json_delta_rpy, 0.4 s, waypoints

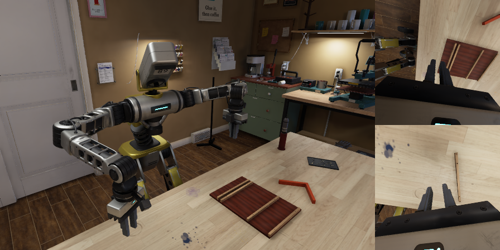R 508 -393 127, 0 1 -100, 40 -91 -1, 25. L 403 214 232, 1 0 -100, 100 -2 1, 11. Base. Camera 1043 -615 679, -71 60 -36, 64 77 0

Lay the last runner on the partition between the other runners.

{"right": {"position": {"x": 3.4, "y": -4.1, "z": -2.9}, "rotation": {"roll": -0.6, "pitch": -0.3, "yaw": 0.3}}, "left": {"position": {"x": -17.2, "y": 13.2, "z": 25.0}, "rotation": {"roll": 0.1, "pitch": 0.4, "yaw": -0.1}}}
